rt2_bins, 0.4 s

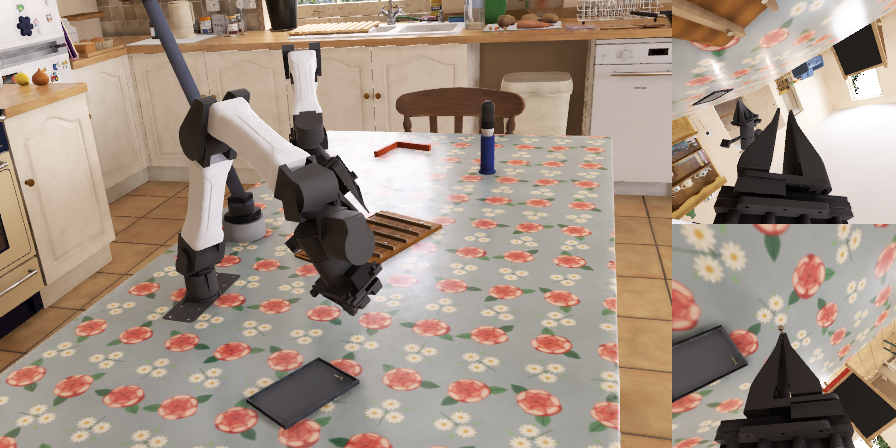R 413 -407 833, 31 29 -91, 41 82 40, 2. L 339 -101 882, 74 -57 -36, 66 51 55, 12. Camera 767 -1321 1389, -34 86 -38, 94 34 -7

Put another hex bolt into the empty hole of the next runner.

0 118 192 142 166 143 134 253 134 112 132 125 123 130 214
